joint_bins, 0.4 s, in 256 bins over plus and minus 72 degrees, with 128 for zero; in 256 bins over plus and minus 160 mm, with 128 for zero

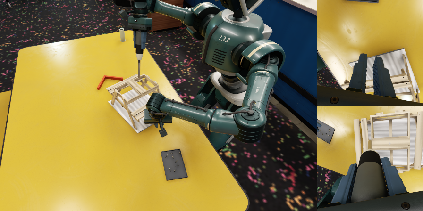R joints 98 49 -67 112 104 -94 41, 423 -145 396, 18 31 -93, 46 -87 -20, 36. L joints 88 46 -97 98 107 -75 117, 444 155 174, -17 -30 -94, 93 -37 -5, 11. Torso joints 408. Base. Camera 667 712 885, -26 -66 -70, -93 37 0

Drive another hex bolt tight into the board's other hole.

134 120 112 105 125 110 107 0 123 136 118 132 105 135 139 26 128 128 128 128
